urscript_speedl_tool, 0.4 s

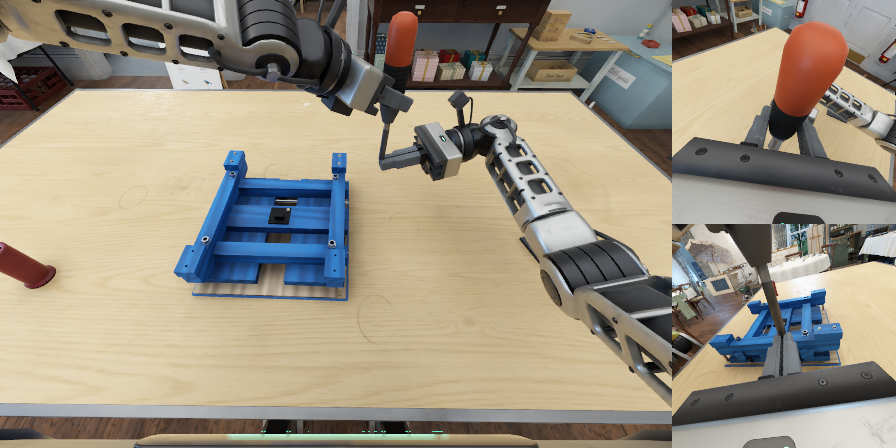R 96 320 400, -97 16 -16, -16 0 99, 2. L 90 195 400, 76 49 42, 49 0 -87, 36. Base. Head 0 52. Camera 453, 0 79 61, 100 0 0

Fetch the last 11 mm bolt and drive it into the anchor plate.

speedl(in_tool([0.000, 0.000, 0.000, 0.00, 0.00, 0.00]), a=5) # right
rq_move(216) # right
speedl(in_tool([0.003, -0.002, -0.001, 0.00, 0.00, 0.00]), a=5) # left
rq_move(194) # left
set_base([0.000, 0.000, 0.000])
set_head([0.00, 0.00])
